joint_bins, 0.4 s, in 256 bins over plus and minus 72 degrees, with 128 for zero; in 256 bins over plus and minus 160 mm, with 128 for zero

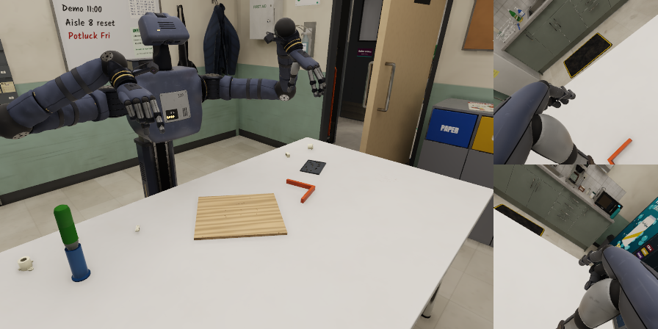R joints 89 73 -54 134 68 -88 61, 466 -274 387, 29 4 -96, 96 -7 29, 72, tips 15 -12 123, 15 105 124, 6 44 74, -10 40 66, -21 39 59. L joints 86 38 -37 97 58 -115 37, 560 243 435, 0 0 -100, -100 0 0, 96, tips 15 12 123, 21 -106 124, 4 -106 125, -13 -107 122, -28 -104 102. Torso joints 655. Camera 1186 -616 624, -66 63 -41, 69 73 0

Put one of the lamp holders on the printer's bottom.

129 131 128 130 142 110 136 189 128 128 128 128 128 128 128 128 128 128 128 128 128 128 128 128 128 128 128 128 128 128 255 128 128 128 128 128 128 128 128 128 128 128 128 128 128 128 128
